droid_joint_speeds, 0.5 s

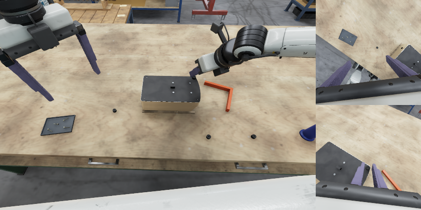R joints 102 52 -115 109 -116 48 53, 574 -204 879, 54 17 -82, 30 -95 0, 27. L joints 110 45 -95 104 -75 95 -81, 441 199 998, 1 -1 -100, 64 -77 2, 128. Torso joints 320. Base. Head -5 55. Camera 142 -7 1278, 58 -5 -82, -9 -100 0

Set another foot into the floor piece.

[0.17, 0.35, -0.06, 0.36, 0.19, 0.42, 0.58, 0.74, 0.02, -0.01, 0.01, -0.01, 0.02, 0.02, -0.01, 0.00, -0.010, 0.000, 0.000, 0.000, 0.00, 0.00]
